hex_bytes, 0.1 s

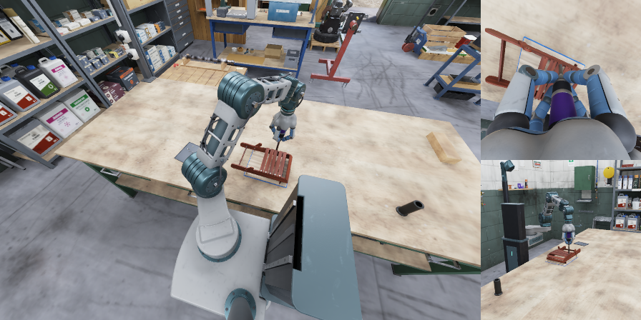R 205 597 580, 2 100 2, 78 0 -63, 20, tips 0 -20 155, 20 0 155, 0 19 155, -19 0 154. Base. Head -75 54. Camera 774, 0 81 59, 100 0 0

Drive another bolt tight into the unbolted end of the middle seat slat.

801807800800800800F86800800800800800800800800800800800800800800800800800
